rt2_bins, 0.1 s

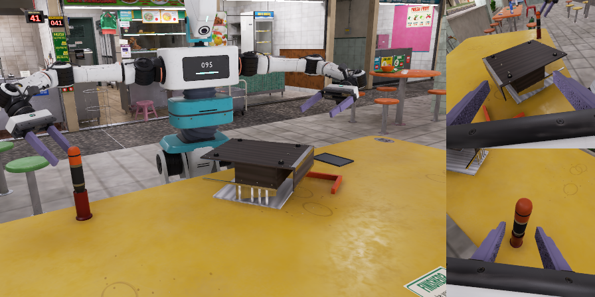R 449 -577 188, 53 51 -68, 70 -72 0, 60. L 486 302 239, 20 -91 -36, -98 -21 0, 128. Base. Camera 1559 -531 500, -88 37 -29, 39 92 -4

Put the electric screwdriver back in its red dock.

0 126 127 130 128 128 128 135 128 128 128 128 128 128 0 128 128 128
